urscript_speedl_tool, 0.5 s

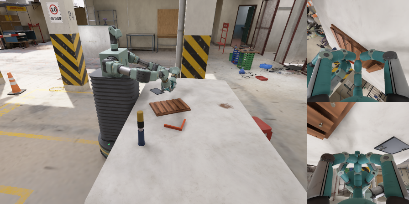R 140 609 1406, 25 82 51, -59 -29 75, 1, tips 0 -10 132, 7 4 131, -7 4 131. L 151 633 1422, -33 66 -67, 29 75 59, 11, tips 0 13 132, 12 -6 132, -12 -6 132. Base. Camera 702, 0 47 88, 100 0 0

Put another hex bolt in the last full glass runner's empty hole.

speedl(in_tool([0.031, -0.009, -0.026, 0.07, 0.12, 0.00]), a=5) # right
rq_move(255) # right
set_thumb([0.000, 0.000, 0.000]) # right
set_index([0.000, 0.000, 0.000]) # right
set_middle([0.000, 0.000, 0.000]) # right
speedl(in_tool([0.048, 0.023, -0.023, -0.34, 0.21, 0.46]), a=5) # left
rq_move(235) # left
set_thumb([0.000, 0.000, 0.000]) # left
set_index([0.001, -0.002, 0.002]) # left
set_middle([0.000, 0.001, 0.002]) # left
set_base([0.000, 0.000, 0.000])
